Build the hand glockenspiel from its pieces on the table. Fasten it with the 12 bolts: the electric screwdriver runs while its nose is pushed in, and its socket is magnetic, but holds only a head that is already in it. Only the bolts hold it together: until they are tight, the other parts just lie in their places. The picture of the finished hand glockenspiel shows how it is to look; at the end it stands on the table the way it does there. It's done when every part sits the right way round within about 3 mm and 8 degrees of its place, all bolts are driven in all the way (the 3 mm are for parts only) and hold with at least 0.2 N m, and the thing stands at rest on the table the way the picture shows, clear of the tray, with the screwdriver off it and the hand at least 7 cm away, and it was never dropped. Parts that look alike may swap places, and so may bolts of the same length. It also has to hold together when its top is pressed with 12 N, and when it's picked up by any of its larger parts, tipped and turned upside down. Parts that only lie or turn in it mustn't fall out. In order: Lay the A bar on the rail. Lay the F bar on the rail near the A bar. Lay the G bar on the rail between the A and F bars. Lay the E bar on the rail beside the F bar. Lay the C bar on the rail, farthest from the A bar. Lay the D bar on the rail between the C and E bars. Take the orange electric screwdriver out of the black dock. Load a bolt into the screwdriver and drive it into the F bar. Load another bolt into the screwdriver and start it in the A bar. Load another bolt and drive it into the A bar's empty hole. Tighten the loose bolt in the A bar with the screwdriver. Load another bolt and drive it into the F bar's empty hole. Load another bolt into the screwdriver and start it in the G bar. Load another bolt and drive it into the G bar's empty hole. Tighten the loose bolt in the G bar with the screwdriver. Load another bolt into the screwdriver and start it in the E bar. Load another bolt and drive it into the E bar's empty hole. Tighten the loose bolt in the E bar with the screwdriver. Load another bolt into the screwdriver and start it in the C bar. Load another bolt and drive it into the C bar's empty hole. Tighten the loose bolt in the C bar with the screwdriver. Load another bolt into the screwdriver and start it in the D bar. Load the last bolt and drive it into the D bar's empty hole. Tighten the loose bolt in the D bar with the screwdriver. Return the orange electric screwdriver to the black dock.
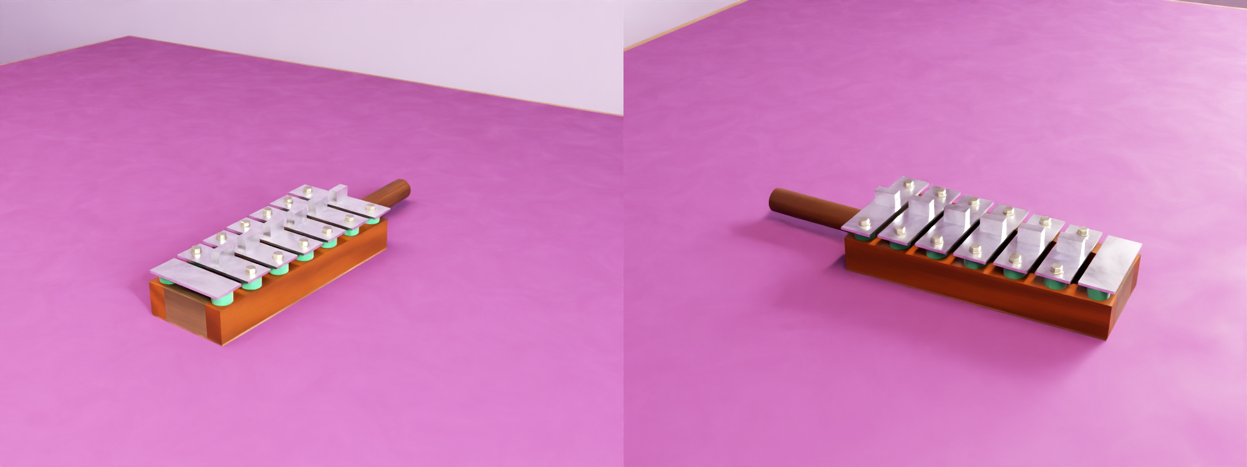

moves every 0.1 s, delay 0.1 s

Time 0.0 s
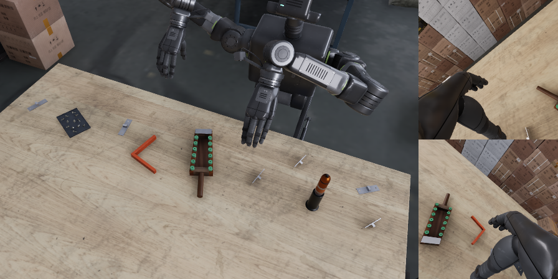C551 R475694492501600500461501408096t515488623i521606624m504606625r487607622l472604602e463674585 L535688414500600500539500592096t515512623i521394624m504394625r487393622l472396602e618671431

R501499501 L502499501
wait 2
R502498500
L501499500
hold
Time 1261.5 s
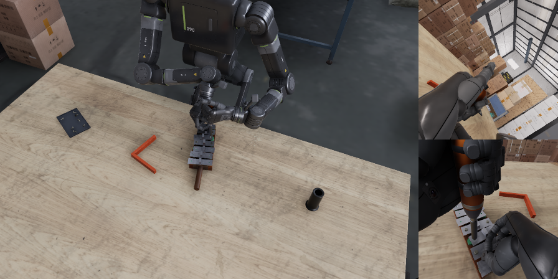C551 R502762476531586460421500439000t518540606i519550607m507545564r490542557l479541552e436741539 L494720478423480560560509579000t567405579i522468570m505470561r489471558l471450572e585750534

L500499501
L500499502
L499499502
hold
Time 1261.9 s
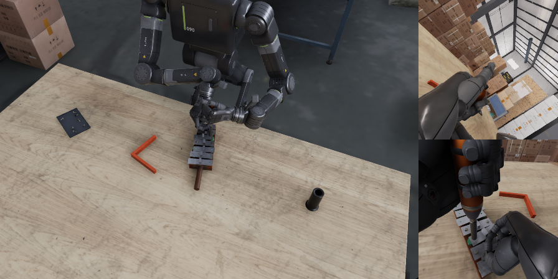C551 R502762476531586460421500439000t518540606i519550607m507545564r490542557l479541552e436741539 L495720478423480560560509580000t567405579i522468570m505470561r489471558l471450572e585750534

L498499500
L498499499
L498499499
hold
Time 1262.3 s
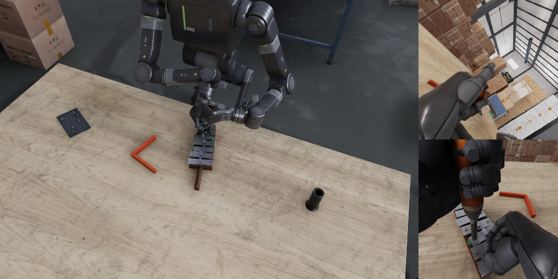C551 R502762476531586460421500439000t518540606i519550607m507545564r490542557l479541552e436741539 L494720478423480560560509580000t567405579i522468570m505470561r489471558l471450572e585750534

L499499500
hold
hold
hold
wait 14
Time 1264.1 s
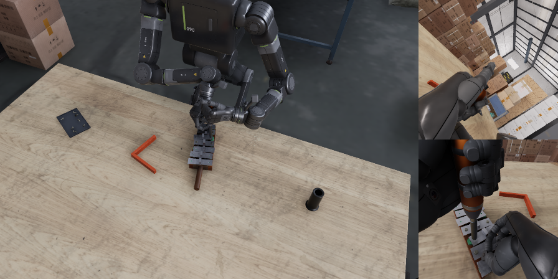C551 R502762476531586460421500439000t518540606i519550607m507545564r490542557l479541552e436741539 L494720478423480560560509579000t567405579i522468570m505470561r489471558l471450572e585750534

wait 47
L500498500
L501498500
hold
L500499500
L501499499
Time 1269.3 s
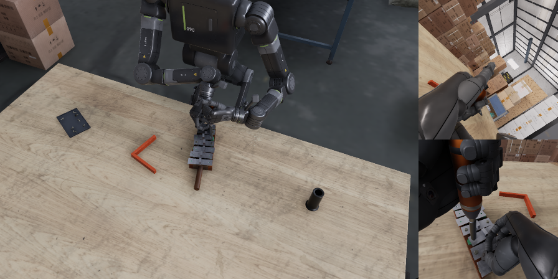C551 R502762476531586460421500439000t518540606i519550607m507545564r490542557l479541552e436741539 L495720478423480560560509580000t567405579i522468570m505470561r489471558l471450572e585749534

hold
hold
L500499500
L501499500
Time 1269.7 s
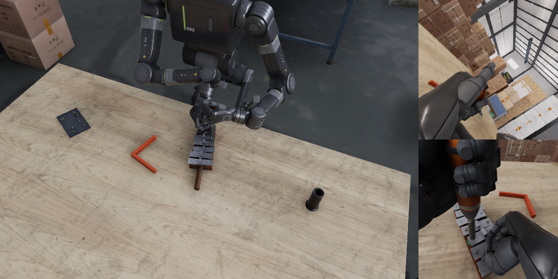C551 R502762476531586460421500439000t518540606i519550607m507545564r490542557l479541552e436741539 L496720478423480560560509580000t567405579i522468570m505470561r489471558l471450572e585749534

L502499500
hold
L501500500
hold
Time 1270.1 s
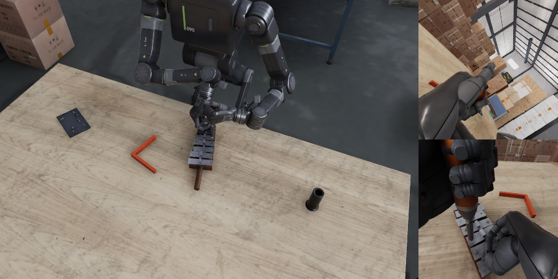C551 R502762476531586460421500439000t518540606i519550607m507545564r490542557l479541552e436741539 L496720478423480560560509579000t567405579i522468570m505470561r489471558l471450572e586749534

L500501500
L499502500
L499502500
L499501501
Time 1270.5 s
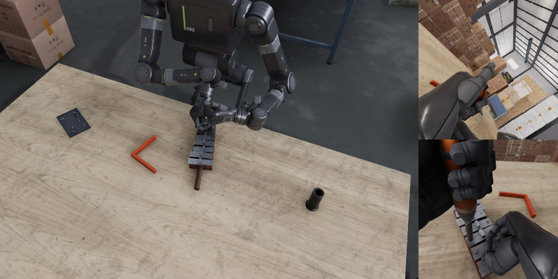C551 R502762476531586460421500439000t518540606i519550607m507545564r490542557l479541552e436741539 L497721478423480560560509579000t567405579i522468570m505470561r489471558l471450572e586749534

L499500501
L500500500
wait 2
L499500501
L498500501
hold
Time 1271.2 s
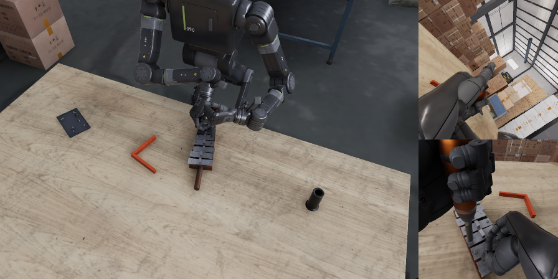C551 R502762476531586460421500439000t518540606i519550607m507545564r490542557l479541552e436741539 L497721478423480561560510579000t567405579i522468570m505470561r489471558l471450572e585749534

L497500500
hold
L498500499
L499500499
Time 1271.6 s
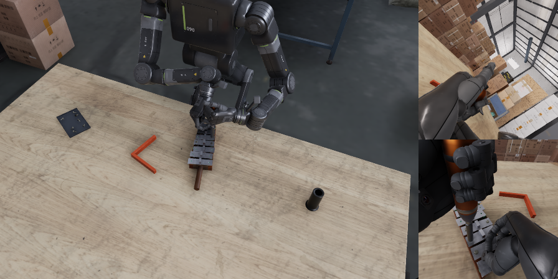C551 R502762476531586460421500439000t518540606i519550607m507545564r490542557l479541552e436741539 L496721478423480561560509579000t567405579i522468570m505470561r489471558l471450572e586749534

L500500500
hold
L500500500
hold
hold
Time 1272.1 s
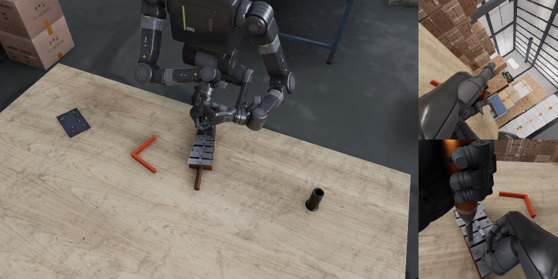C551 R502762476531586460421500439000t518540606i519550607m507545564r490542557l479541552e436741539 L497721478423480561560509579000t567405579i522468570m505470561r489471558l471450572e586749534

L499500500
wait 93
L499501500
R499500500
R499501499 L499503500
R499504500 L499504500
R499505500 L499505500
R499505500 L499506499
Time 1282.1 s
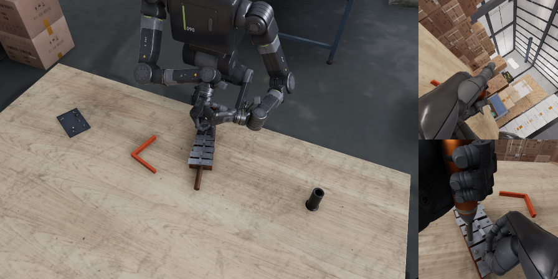C551 R502764476531586460421500439000t518540606i519550607m507545564r490542557l479541552e436741539 L496722478423481561560510579000t567405579i522468570m505470561r489471558l471450572e585749534

R499503499 L499506499
R499503500
Rt500504499e498498498
hold
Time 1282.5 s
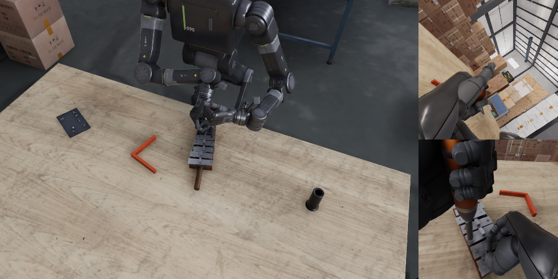C551 R502764476531586460421500439000t518540606i519550607m507545564r490542557l479541552e436741539 L496723478423481561560510579000t567405579i522468570m505470561r489471558l471450572e585749534

hold
hold
L499503498
L499501498
